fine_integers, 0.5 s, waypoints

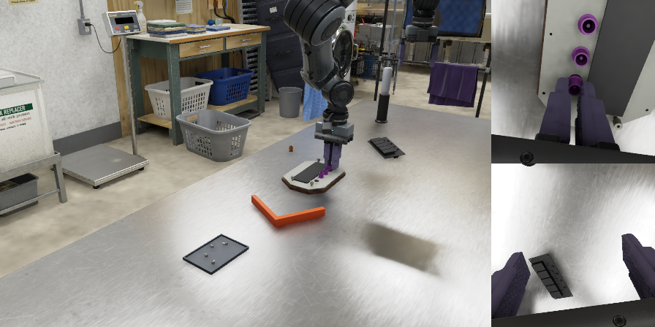R 356 -268 252, 0 0 -100, -72 -69 0, 94. L 260 240 34, 0 0 -100, 95 30 0, 12. Base. Camera -501 1130 513, 73 -56 -39, -61 -80 0
35627,-26776,25245,28900,-12277,0,9400,25995,24040,3408,-18542,-25340,77,1171,0,0,0

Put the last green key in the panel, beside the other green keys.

35637,-26792,25262,28897,-12274,-1,9400,25973,24028,3124,-18549,-25359,55,2671,1,-1,0
